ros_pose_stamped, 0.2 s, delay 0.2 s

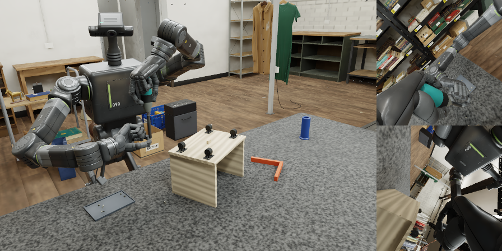R 523 -88 215, 39 92 -6, -91 39 10, 0, tips 18 40 106, 19 52 108, 6 45 63, -11 43 56, -22 42 51. L 523 -100 356, 2 0 -100, 10 99 1, 29, tips 15 -20 124, 24 -64 126, 7 -64 125, -10 -43 56, -22 -42 51. Base. Camera 1336 -492 600, -77 53 -35, 57 82 -4
right_pose: {position: {x: 0.5234, y: -0.0880, z: 0.2146}, orientation: {x: -0.372, y: 0.627, z: 0.405, w: 0.551}}
right_gripper: {position: 0.0000}
right_thumb: {thumb_x: 0.0177, thumb_y: 0.0398, thumb_z: 0.1062}
right_index: {index_x: 0.0191, index_y: 0.0520, index_z: 0.1077}
right_middle: {middle_x: 0.0065, middle_y: 0.0453, middle_z: 0.0631}
right_ring: {ring_x: -0.0105, ring_y: 0.0428, ring_z: 0.0563}
right_little: {little_x: -0.0220, little_y: 0.0416, little_z: 0.0512}
left_pose: {position: {x: 0.5231, y: -0.0997, z: 0.3564}, orientation: {x: 0.052, y: 0.999, z: 0.002, w: 0.009}}
left_gripper: {position: 0.0292}
left_thumb: {thumb_x: 0.0153, thumb_y: -0.0199, thumb_z: 0.1240}
left_index: {index_x: 0.0240, index_y: -0.0640, index_z: 0.1257}
left_middle: {middle_x: 0.0067, middle_y: -0.0642, middle_z: 0.1250}
left_ring: {ring_x: -0.0102, ring_y: -0.0428, ring_z: 0.0564}
left_little: {little_x: -0.0220, little_y: -0.0419, little_z: 0.0508}
base: {forward: 0.0000, left: 0.0000, turn_left: 0.000}

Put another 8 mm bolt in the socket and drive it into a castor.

right_pose: {position: {x: 0.5233, y: -0.0880, z: 0.2147}, orientation: {x: -0.372, y: 0.627, z: 0.405, w: 0.551}}
right_gripper: {position: 0.0002}
right_thumb: {thumb_x: 0.0197, thumb_y: 0.0534, thumb_z: 0.0980}
right_index: {index_x: 0.0225, index_y: 0.0381, index_z: 0.0975}
right_middle: {middle_x: 0.0065, middle_y: 0.0454, middle_z: 0.0632}
right_ring: {ring_x: -0.0107, ring_y: 0.0430, ring_z: 0.0561}
right_little: {little_x: -0.0214, little_y: 0.0416, little_z: 0.0516}
left_pose: {position: {x: 0.5235, y: -0.1017, z: 0.3522}, orientation: {x: 0.052, y: 0.999, z: 0.002, w: 0.009}}
left_gripper: {position: 0.0142}
left_thumb: {thumb_x: 0.0166, thumb_y: -0.0469, thumb_z: 0.1161}
left_index: {index_x: 0.0221, index_y: -0.0503, index_z: 0.1216}
left_middle: {middle_x: 0.0057, middle_y: -0.0522, middle_z: 0.1192}
left_ring: {ring_x: -0.0102, ring_y: -0.0428, ring_z: 0.0560}
left_little: {little_x: -0.0214, little_y: -0.0414, little_z: 0.0507}
